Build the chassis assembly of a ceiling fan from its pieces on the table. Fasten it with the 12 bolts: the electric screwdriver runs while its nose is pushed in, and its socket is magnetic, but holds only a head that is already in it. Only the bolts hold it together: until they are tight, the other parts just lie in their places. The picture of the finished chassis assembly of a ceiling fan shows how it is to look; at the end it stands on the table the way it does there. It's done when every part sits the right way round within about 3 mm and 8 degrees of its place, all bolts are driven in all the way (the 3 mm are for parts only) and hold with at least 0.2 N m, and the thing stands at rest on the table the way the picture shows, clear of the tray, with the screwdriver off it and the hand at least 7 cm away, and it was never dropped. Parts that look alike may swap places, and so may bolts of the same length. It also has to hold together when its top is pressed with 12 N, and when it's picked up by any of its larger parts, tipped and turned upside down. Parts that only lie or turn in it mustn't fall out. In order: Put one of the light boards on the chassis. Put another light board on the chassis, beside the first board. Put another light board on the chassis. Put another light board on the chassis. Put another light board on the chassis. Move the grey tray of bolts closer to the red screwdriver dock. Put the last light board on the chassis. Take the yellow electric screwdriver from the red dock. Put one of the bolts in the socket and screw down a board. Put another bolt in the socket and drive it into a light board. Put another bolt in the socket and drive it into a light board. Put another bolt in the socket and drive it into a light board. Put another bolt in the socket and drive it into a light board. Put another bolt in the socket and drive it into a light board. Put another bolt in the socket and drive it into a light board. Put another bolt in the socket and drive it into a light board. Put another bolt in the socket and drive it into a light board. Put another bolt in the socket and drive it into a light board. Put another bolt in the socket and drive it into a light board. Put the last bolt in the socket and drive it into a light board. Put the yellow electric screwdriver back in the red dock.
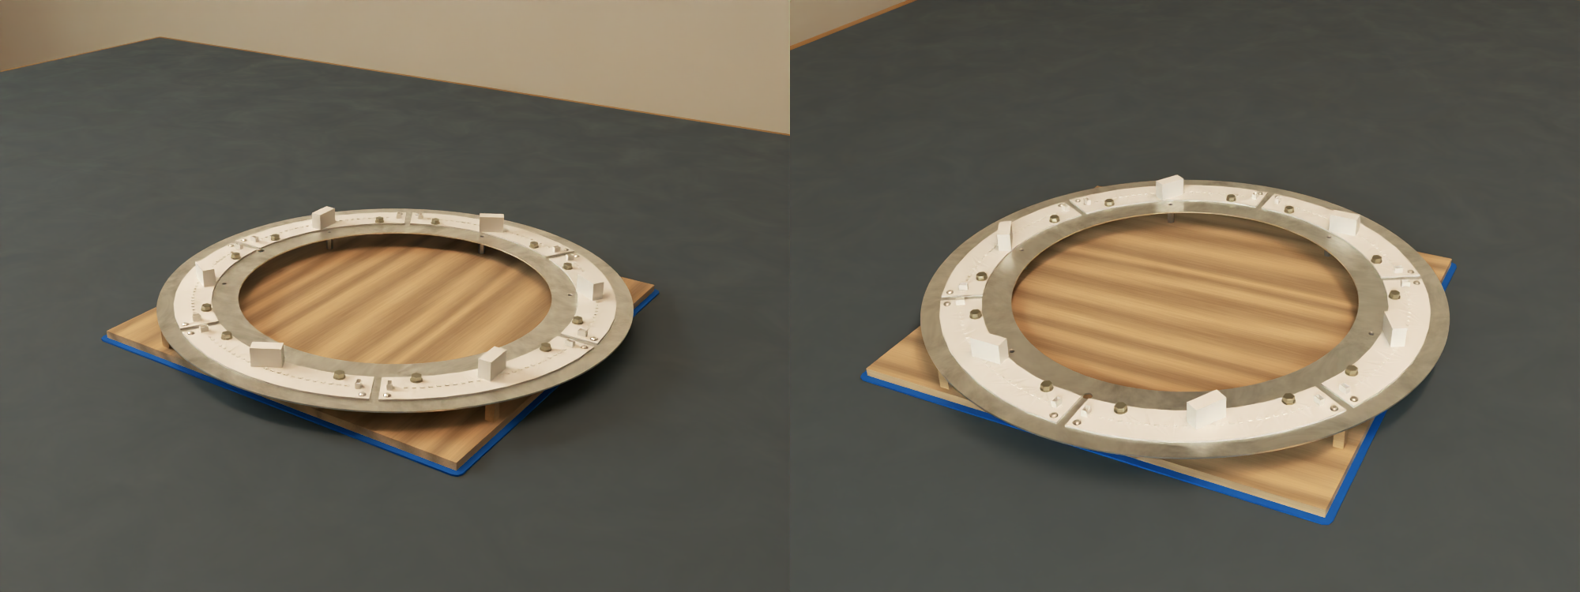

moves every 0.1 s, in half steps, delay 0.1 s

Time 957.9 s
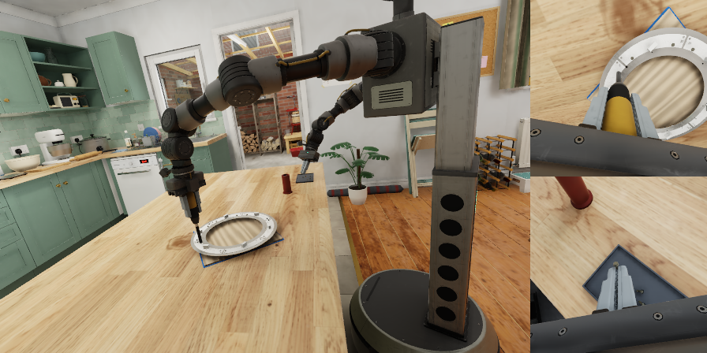C516 R534599584453579461436500577002e619511622 L426577439500600499564500577030e481484426

hold
hold
hold
hold
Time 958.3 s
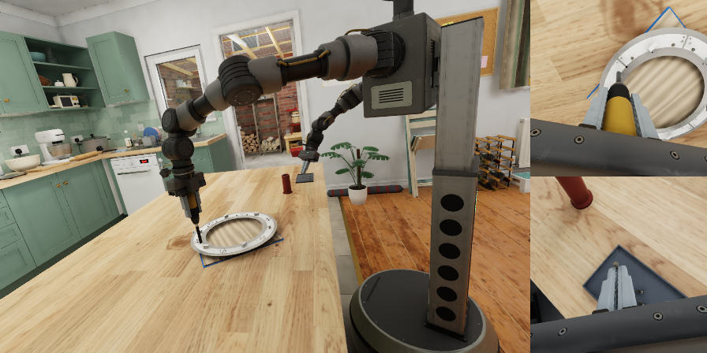C516 R534599584453579461436500577002e619511622 L426577439500600499564501577030e481484426

L502506498
hold
hold
hold
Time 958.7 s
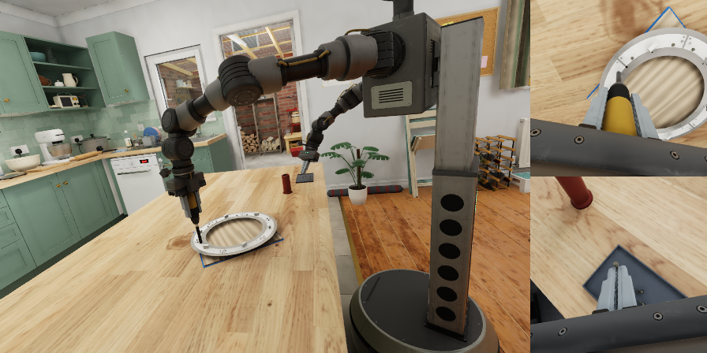C516 R534599584453579461436500577002e619511622 L426577439500600500564500577030e481484426

hold
L502508498
hold
hold
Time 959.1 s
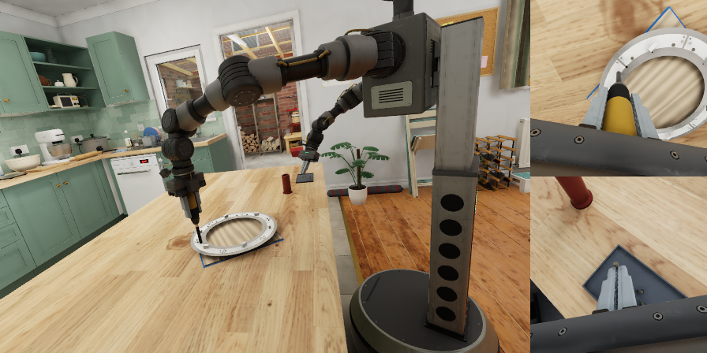C516 R534599584453579461436500577002e619511622 L426577439500600500564500577030e481484426

L502506500
hold
L500506500
hold
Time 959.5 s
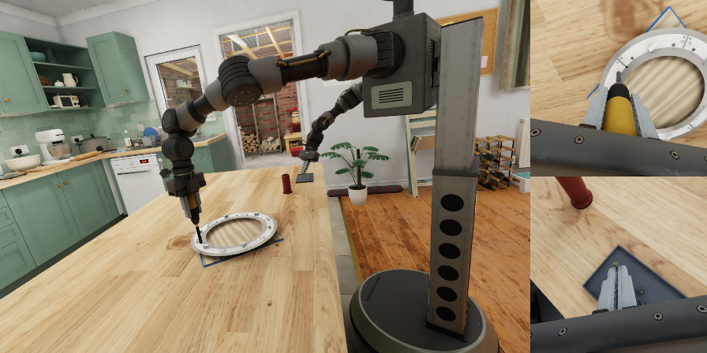C516 R534599584453579461436500577002e619511622 L426577439500600499564500577030e481484426

L502508500
hold
hold
L500508500
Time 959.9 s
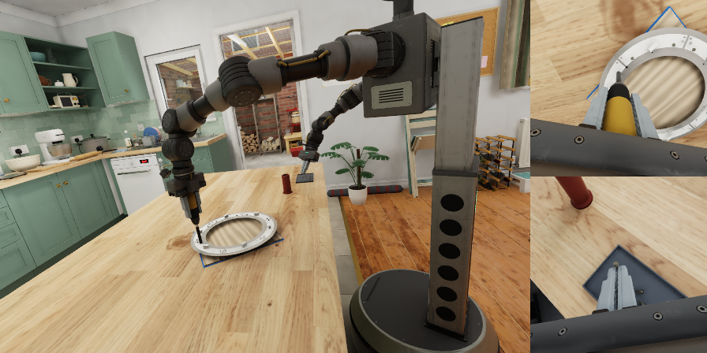C516 R534599584453579461436500577002e619511622 L426577440500600499564501577030e481484427

hold
hold
hold
L502508500
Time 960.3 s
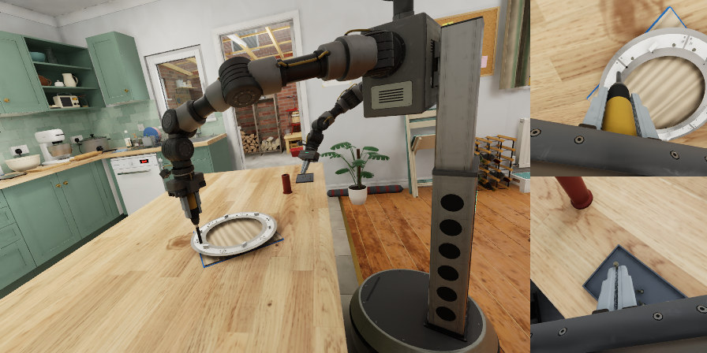C516 R534599584453579461436500577002e619511622 L426578440500600499564501577030e481484427

hold
hold
hold
hold
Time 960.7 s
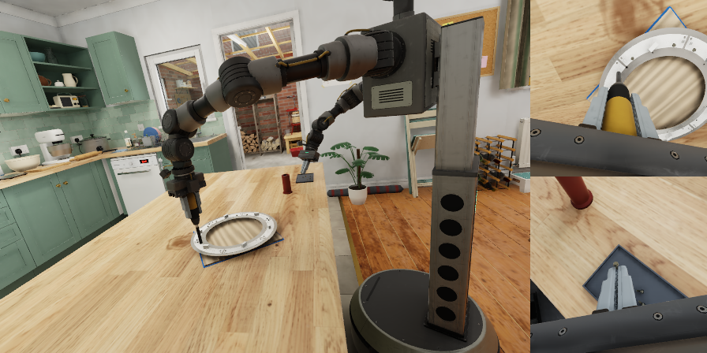C516 R534599584453579461436500577002e619511622 L426578440500600499564501577030e481484427

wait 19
L502504500
L502498500
L502488502
L504474504
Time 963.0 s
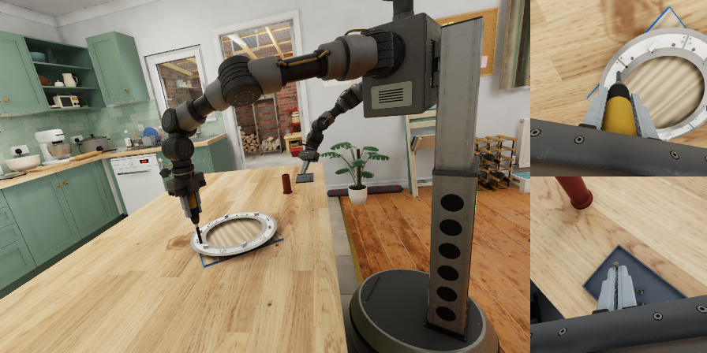C516 R534599584453579461436500577002e619511622 L426577440500600499564501577030e481484426

L511460518502500498500
L520460539504500496500
L531474561504500494500e498478510
L537488584506500492500
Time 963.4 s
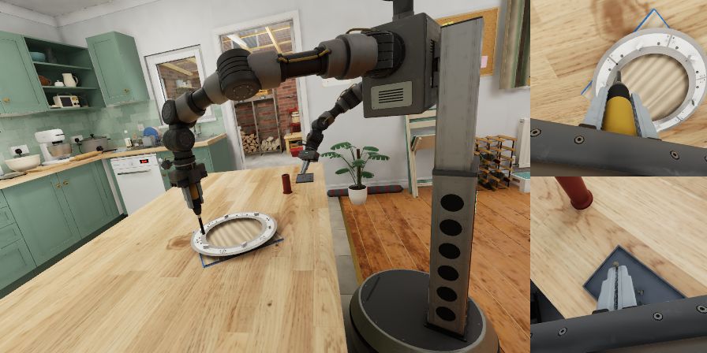C516 R534599584453579461436500577002e619510622 L430570448503600502564497577030e481478426

L540496596508500490500
L542500600508500490500
L546498600506500490500
L550500600506500490500
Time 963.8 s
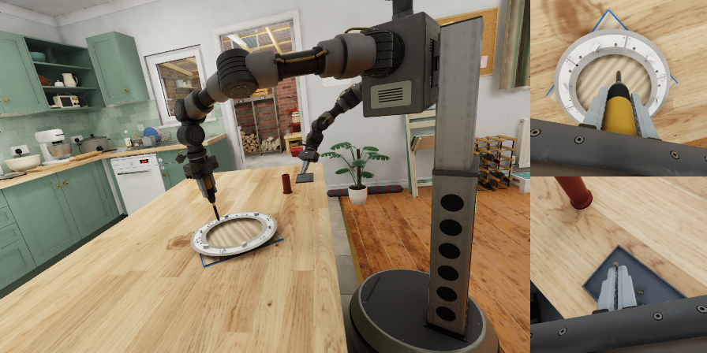C516 R534599584453579461436500577002e619510621 L437570466509599506564490576030e480478430

L550502600508500492500
L548500598508500492500
L548498594508500492500
L552496598508500490500
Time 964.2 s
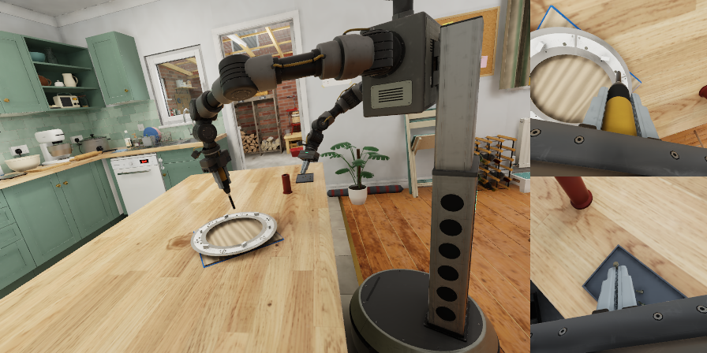C516 R534599584453579461436500577002e619510621 L449570490516598512563481576030e480481442

L556494598506500490500
L554492594506500492500
L554494592508500492500e504502546
L554496590508500490500
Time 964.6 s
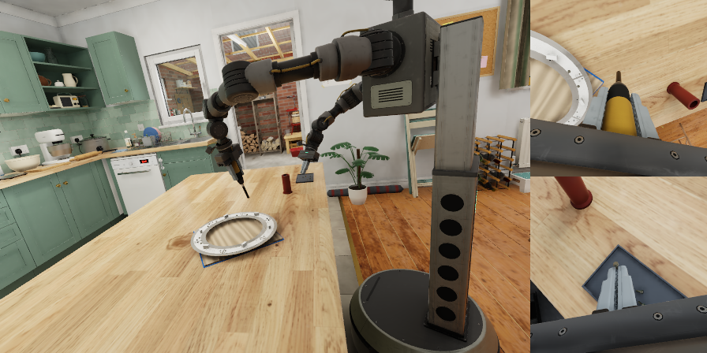C516 R534599584453579461436500577002e619510621 L461570511522596517561473574030e480482452

L558496594508500490500
L560498595510500490500
L560496597510500488500
L560496595508500488500
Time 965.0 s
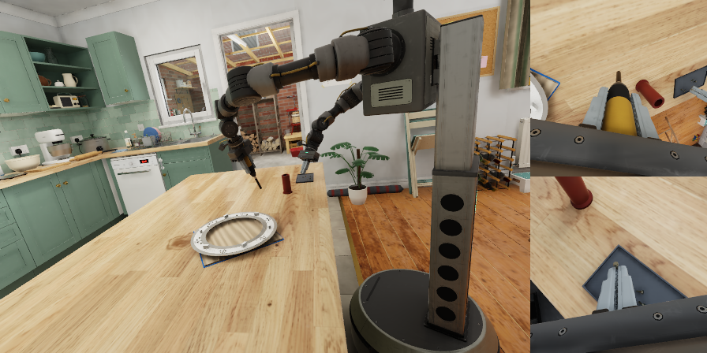C516 R534599584453579461436500577002e619510621 L472569529528593523559464572030e482484461

L560496591508500490500
L564494589510500490500
L571492583508500490500
L577494573508500490500
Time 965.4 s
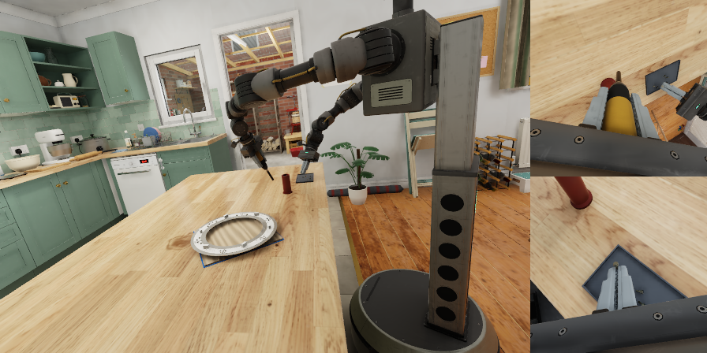C516 R534599584453579461436500577002e619510621 L488568552536588529555454570030e487489477

L581498563508500492500
L586502554506500492500
L586502548506500492500
L584498542508500492500
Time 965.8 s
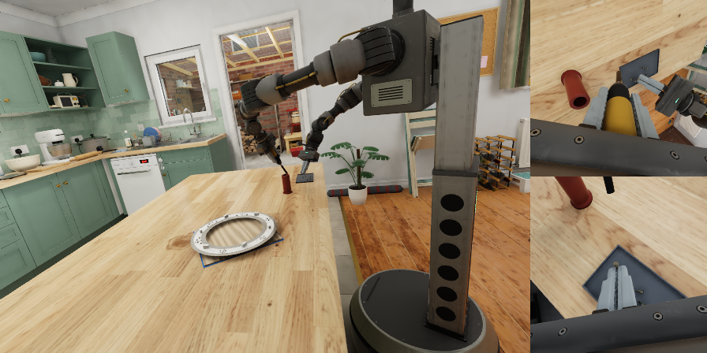C516 R534599584453579461436500577002e619510621 L504569563541585533553449568030e490493481

L575502535506500494500
L557510530504500494500
L537514524
L517512515
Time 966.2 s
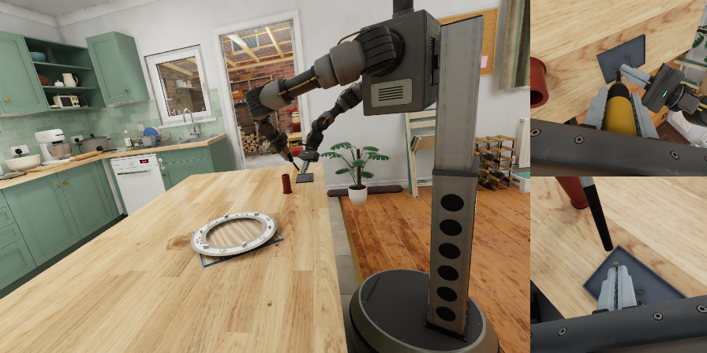C516 R534599584453579461436500577002e619510621 L518571571545582536551444565030e493498485

L508508506
R500498500
hold
L500498498
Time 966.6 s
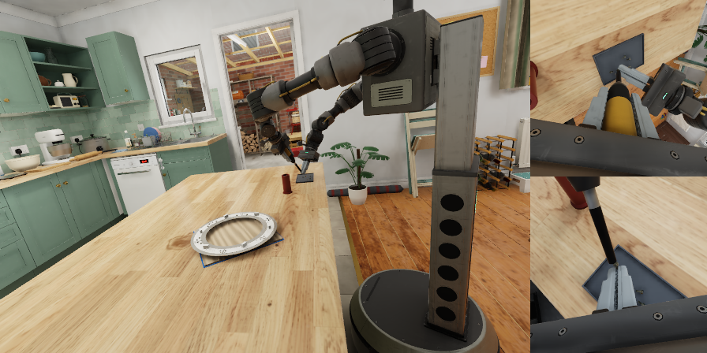C516 R534599584453579461436500577002e619510621 L520572572545582536550444565030e494500487

hold
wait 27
L500500500
L500504502502500500500
L500506504
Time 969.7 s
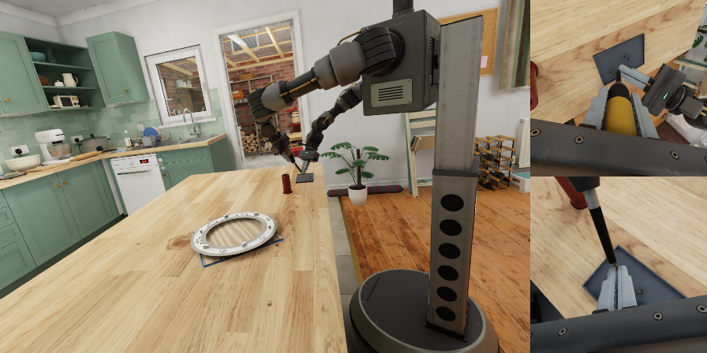C516 R534599584453579461436500577002e619510621 L520573572545582536551443565030e495500487

L500506504
hold
L502502500
L504502500
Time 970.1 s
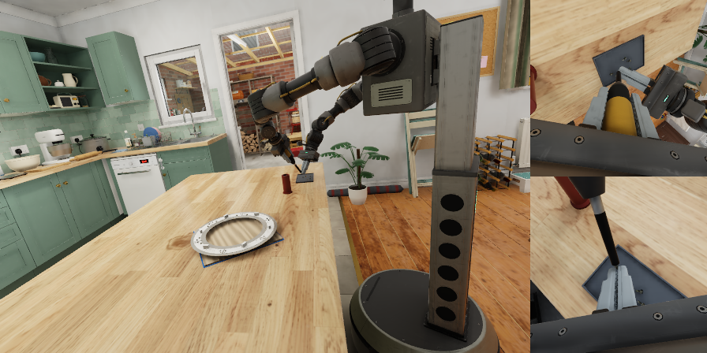C516 R534599584453579461436500577002e619510621 L520574573545582537551443565030e495501488

L504504502
L506506502
L506508504
L506510504
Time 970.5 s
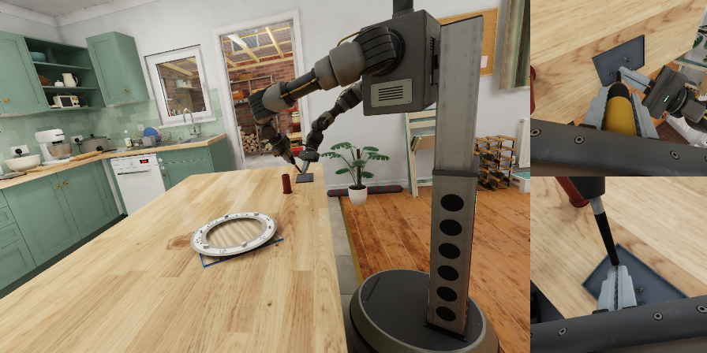C516 R534600585454580461436500577002e619510621 L520575573544582537550443565030e495501488

L506510504
L506510502
hold
hold
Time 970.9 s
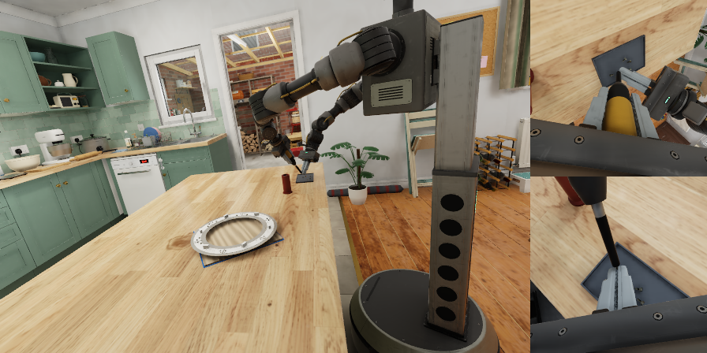C516 R534600585454580461436500577001e619510621 L521576574544582536551444565030e496502489

hold
L502502502
L502500500
L502498500
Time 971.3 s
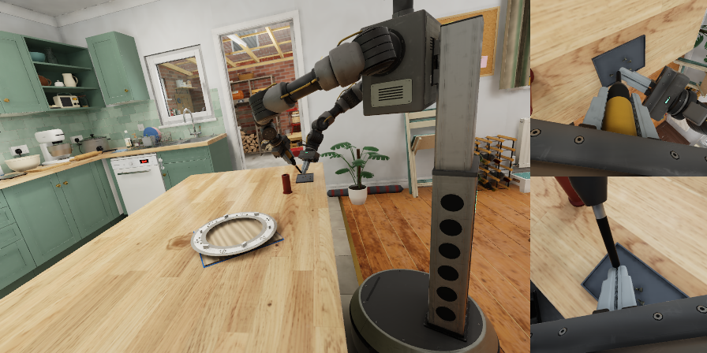C516 R534600585454580461436500577001e619510621 L521576574545582536551443565030e496502489

hold
hold
hold
hold
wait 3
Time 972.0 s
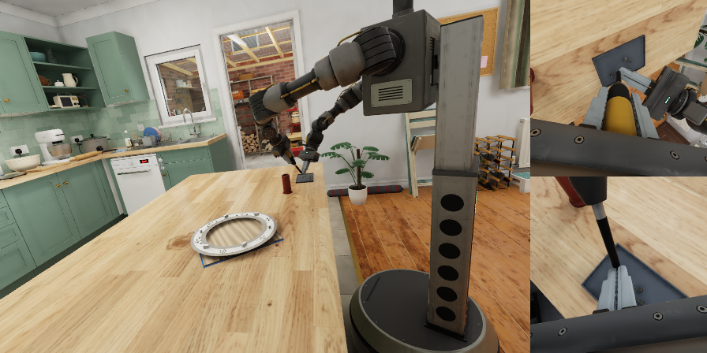C516 R534600585453580461436500577001e619510621 L521575574544582536551443565030e496502489

hold
hold
hold
hold
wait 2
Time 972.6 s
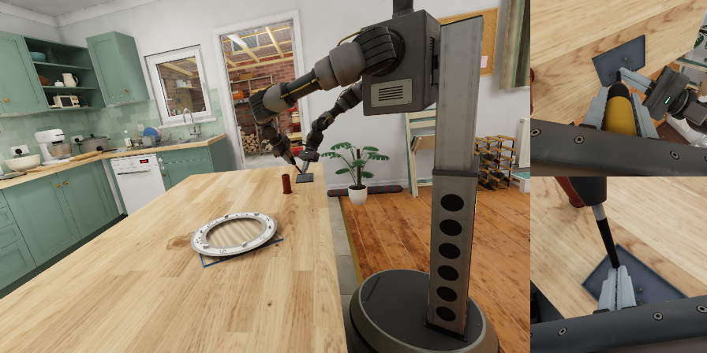C516 R534599585453579461436500577000e619510621 L521575574545582536551443565030e496502489

hold
hold
hold
hold
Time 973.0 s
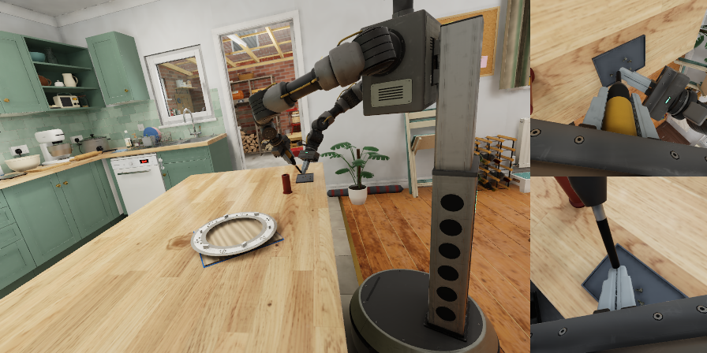C516 R534599585453579461436500577000e619510621 L521575574544582536551443565030e496502489

hold
hold
hold
L502498500
R498498496500500502514 L500496498
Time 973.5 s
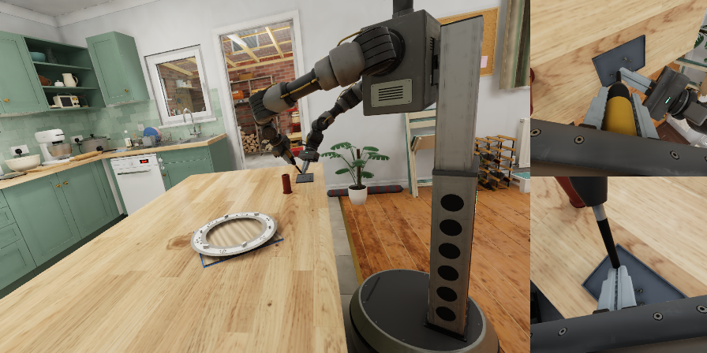C516 R534599585453579461436500577001e619510621 L521575574544582536551444565030e496502489

R498498498500500502512 L500496498
hold
R502500500
hold
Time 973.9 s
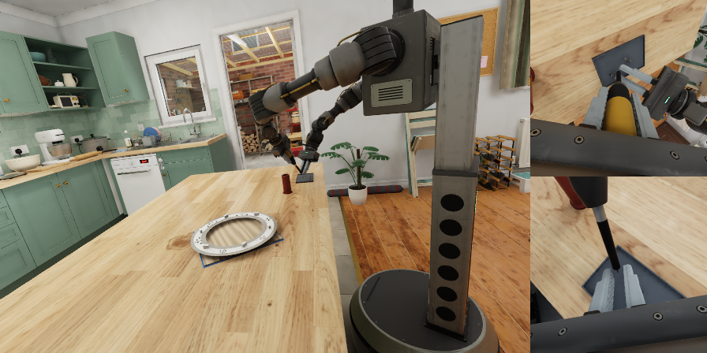C516 R533599584453579461436499577013e619510621 L521575573544582537551443565030e496502488

hold
R500500500498502498500
R502500500496510492500 L496492496
R502502500495520486500 L488486492
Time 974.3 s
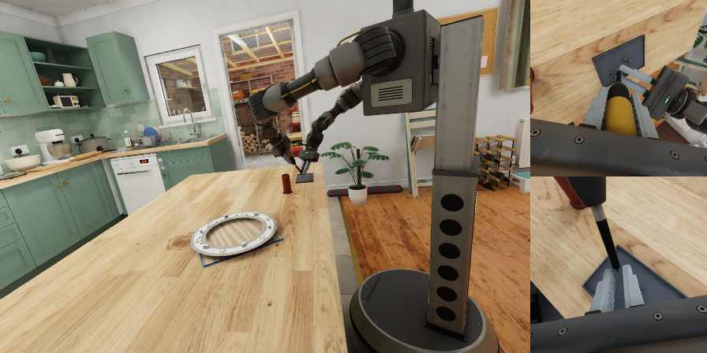C516 R534599584453579461437501578013e619510621 L521575573544582537551443565030e496502488

R502506504489536474500 L473482479500500502500
R502508506484552461500 L455484466498500504500
R502508508484564455500 L432488453496500506500
R504508508486570451500 L416492444494500506500
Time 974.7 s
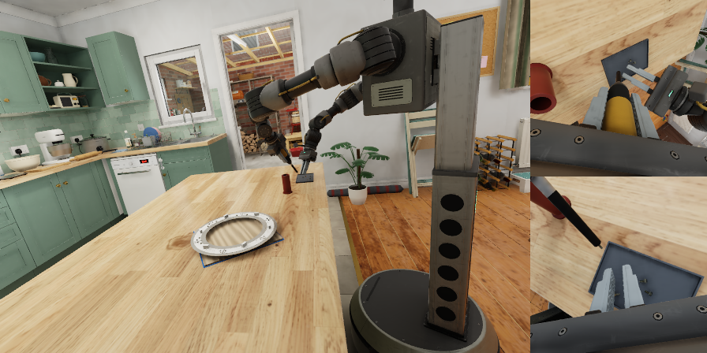C516 R534601585460586467467521592013e616510619 L513572568543583536552445566030e493499484

R506508508488574453500 L412496440494500506500
R504508510492576456500 L411500436494500508500
R506508510494576460500 L415500434494500508500
R504508510498580460500 L415496432492500510500
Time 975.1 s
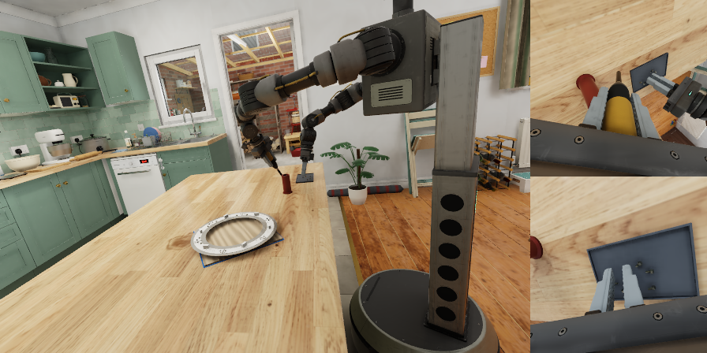C516 R535602588475594477529530591013e608511614 L494572555539587532554451568030e488494477

R504508510502582462500 L415498432492500510500
R504506510503582466496 L415498432492500512500
R506506510507578468500 L419496429492500510500
R504504508509572472500 L427494425492500510500
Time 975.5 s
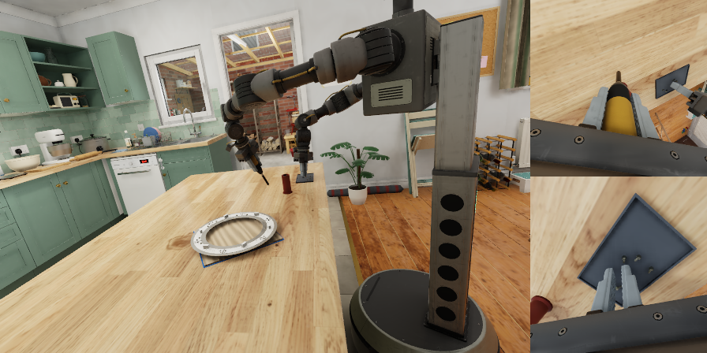C516 R536604590491599488582515556008e600513606 L475572540532591526558459571030e485489472

R502504506509556480500 L431496417492500510500
R502504502506536488500 L434496413494500508500
R502502500504518494500 L440496411494500508500
R502500500 L444496412494500508500
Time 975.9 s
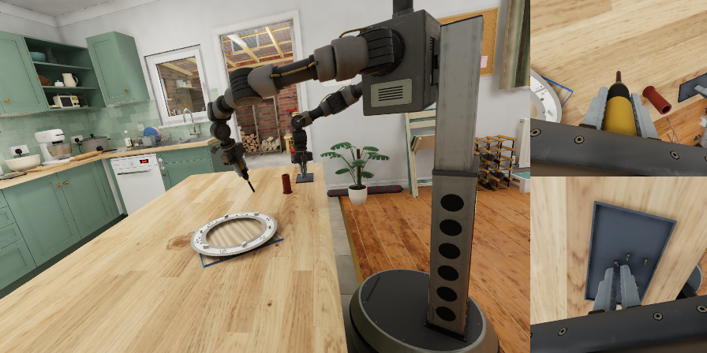C516 R536605591501600495598500522008e592513598 L459571519526594521560468573030e482484463

L452494408494500508500
R502498500500500500500 L460492402494500508500
L466492397494500508500
L468492395494500508500
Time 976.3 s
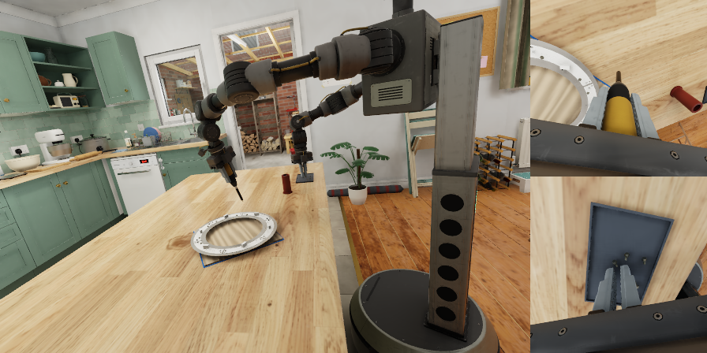C516 R537605591501600495598500522008e592513598 L449570498520597516562475574030e480481449

R500500500 L472494397494500508500
L474498399492500508500
L480498397492500510500
L484498393492500510500
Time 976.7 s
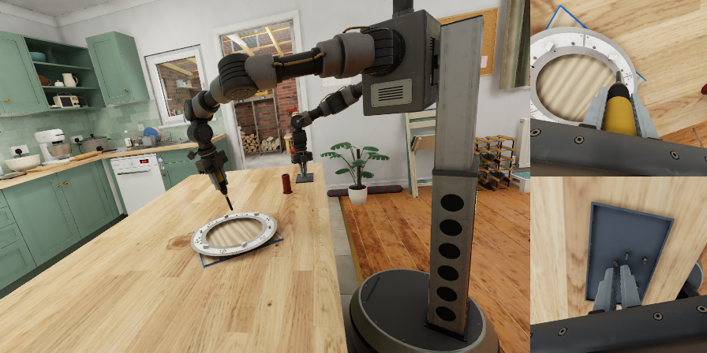C516 R537605591501600495598500522008e591513598 L444570478515598512563482575030e480480437

L490498392492500510500
L496498396492500510500e515486425
Re498496500 L498496398492500508500
L498494396494500508500e521488427
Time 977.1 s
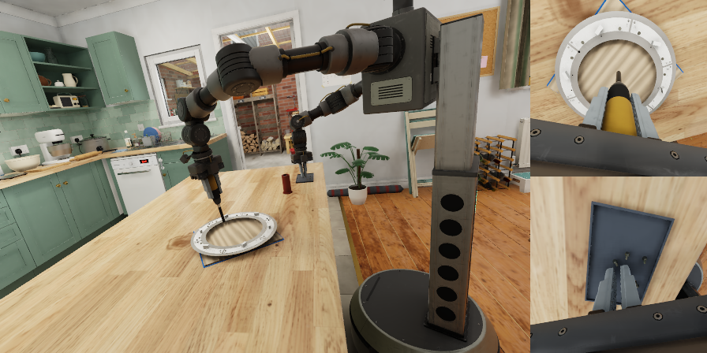C516 R536605591501600495598500522008e591512597 L442569452506600505564492576030e483477416

Re502506506 L502496394494500506500
L502494398496500506500e527492431
Re502508504 L504508414494500506500
L498514442e515500469
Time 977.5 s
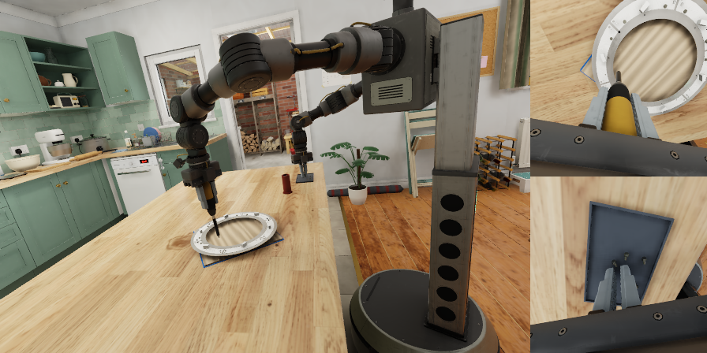C516 R536605591501600495598500522008e591513597 L442569432502600501564497576030e488477404

Re502506504 L499522468498500502500
L496512494
L500508500
hold
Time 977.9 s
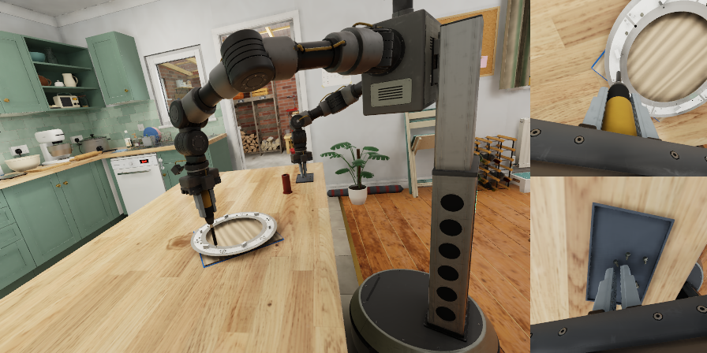C516 R537605591501600495598500522008e591513598 L442573426501600500565499576030e489476400

hold
hold
hold
hold
hold
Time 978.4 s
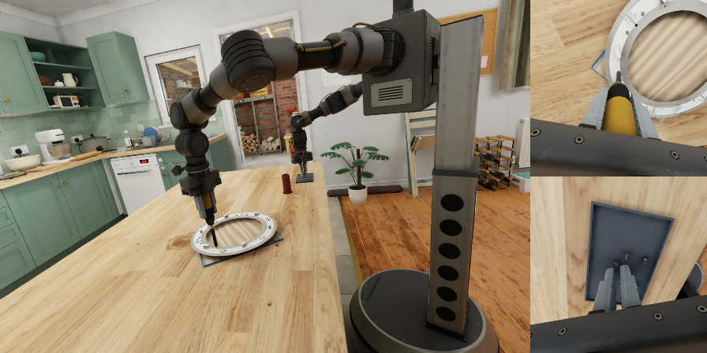C516 R537605591501600495598500522008e591513598 L442574426501600500565499576030e489477400

hold
hold
hold
hold
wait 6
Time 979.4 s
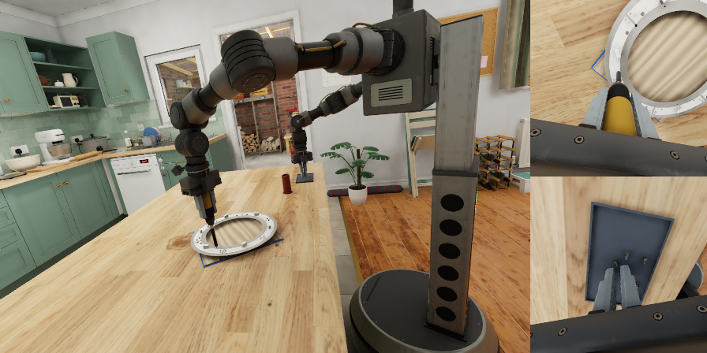C516 R537605591501600495598500522008e591513598 L442574426501600500565499576030e489477400

hold
hold
hold
hold
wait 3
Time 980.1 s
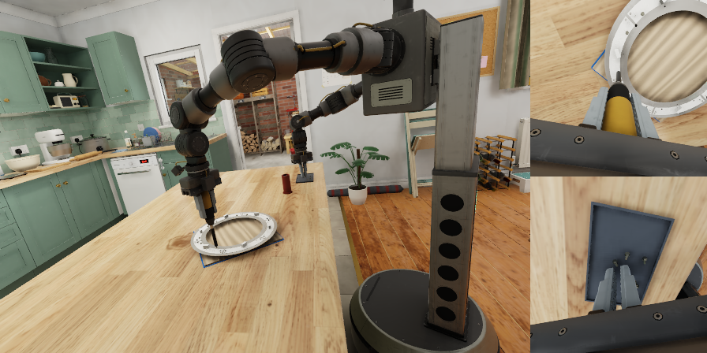C516 R537605591501600495598500522008e591513598 L442574426501600500565499576030e489477400

hold
hold
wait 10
R500502500 L502500500
R500504498 L504504500
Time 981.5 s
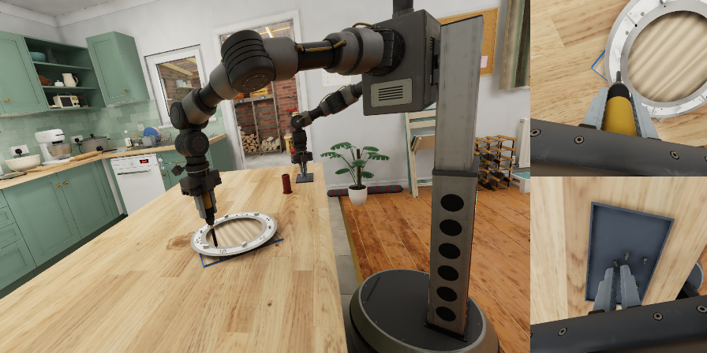C516 R537605591501600495598500522008e591513598 L442574426501600500565499576030e489477400

R500508498 L504504500
R500512498 L502502500
R500512500 L502500500
R500506500 L502500500
